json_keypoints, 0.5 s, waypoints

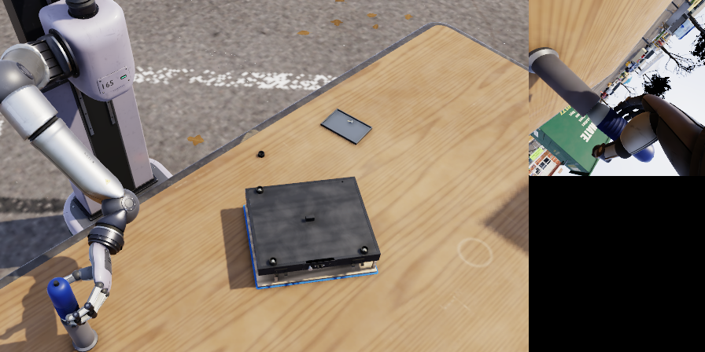R 594 -384 909, -5 -98 -17, 100 -4 -2, 63, tips 12 1 104, 18 77 105, 4 77 105, -10 77 102. Base. Camera 1147 -422 1788, -48 43 -77, 66 75 1
{"arm": {"points": [600.1, -266.1, 928.5, 552.8, -382.4, 909.6, 636.0, -386.1, 907.6], "thumb": [12.3, 0.7, 104.2], "index": [17.8, 76.6, 105.3], "middle": [3.6, 76.7, 105.2], "ring": [-10.4, 77.1, 102.0]}, "base": [0.0, 0.0, 0.000]}

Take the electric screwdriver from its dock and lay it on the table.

{"arm": {"points": [599.7, -263.0, 929.0, 555.3, -379.6, 910.2, 633.1, -383.2, 910.2], "thumb": [12.3, 6.7, 104.2], "index": [17.8, 71.9, 105.3], "middle": [3.6, 72.8, 105.2], "ring": [-10.4, 72.8, 102.0]}, "base": [0.0, -0.1, 0.000]}
